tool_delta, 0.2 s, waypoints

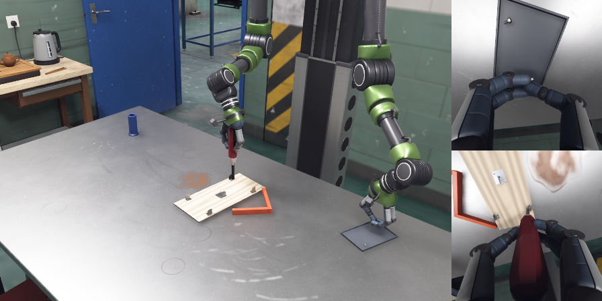R 37 680 1346, 3 100 7, -55 -4 83, 19, tips 0 -18 144, 12 19 146, -12 17 145. L 478 805 1072, -4 100 2, -60 -3 80, 0, tips 0 4 127, 12 -3 130, -12 -3 130. Base. Camera 836, 1 46 89, 100 -2 0

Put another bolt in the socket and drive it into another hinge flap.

R532476508478473500486t500518493i500482494m500486495 L529535495497510504500t500498499i500501499m500503499 B500501500
